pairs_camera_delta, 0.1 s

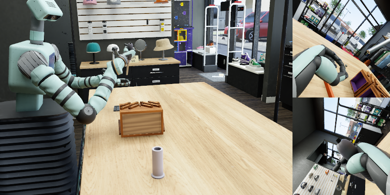R -101 -284 1528, -23 -71 66, 96 -5 29, 0, tips 11 47 97, 18 25 96, 5 35 64. L -120 -74 1649, 34 31 -89, -94 11 -32, 0, tips 15 -33 90, 16 -44 91, 6 -36 59. Base. Camera 543, -3 -96 -27

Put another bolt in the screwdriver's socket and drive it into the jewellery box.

R: position x=+0 y=-1 z=+0 rotation rx=-0.1 ry=+0.0 rz=+0.0 thumb thumb_x=+7 thumb_y=+10 thumb_z=-5 index index_x=+2 index_y=-8 index_z=-6 middle middle_x=+0 middle_y=+0 middle_z=-3 | L: position x=+0 y=+0 z=+0 thumb thumb_x=+0 thumb_y=+0 thumb_z=+0 index index_x=+0 index_y=+1 index_z=-1 middle middle_x=+0 middle_y=+0 middle_z=+0 | base forward=+0 left=+0 turn_left=+0.0
